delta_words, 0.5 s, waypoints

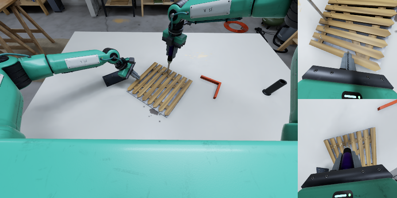R 124 433 555, 0 100 0, 76 0 -65, 29. L -71 561 501, 58 81 4, -40 33 -86, 2. Base. Camera 610, 0 86 52, 100 0 0

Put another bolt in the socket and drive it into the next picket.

R near 1 close 29 L right 98 up 4 near 39 tipnear 19 ccw 23 tipright 10 close 2 B500500500
